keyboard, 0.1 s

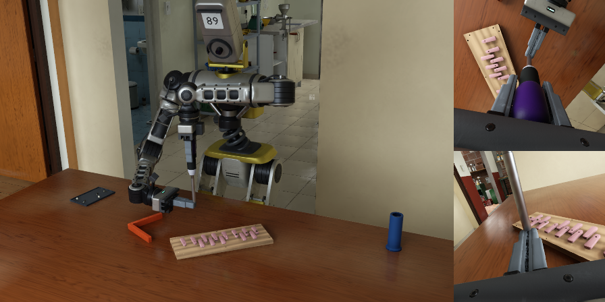R -133 741 1594, 93 5 -37, -37 0 -93, 1. L -127 569 1590, 1 100 0, 20 -1 98, 34. Base. Camera 829, -1 33 94, 100 2 0

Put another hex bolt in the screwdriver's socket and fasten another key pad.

R> f1 z8 L> x10
